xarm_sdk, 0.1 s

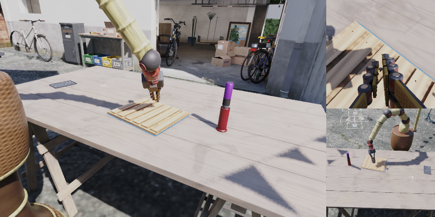R 603 -451 80, 60 23 -77, 49 -86 13, 6. Base. Camera -215 -897 437, 82 40 -41, 45 -89 4
arm.set_servo_cartesian([602.9, -451.5, 80.2, 170.6, -38.8, 35.7])
arm.set_gripper_position(39)
base.move(0.0, 0.0, 0.0)

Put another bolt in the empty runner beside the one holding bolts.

arm.set_servo_cartesian([603.0, -474.9, 68.1, 170.1, -39.0, 35.4])
arm.set_gripper_position(2)
base.move(-0.1, 0.2, 0.0)
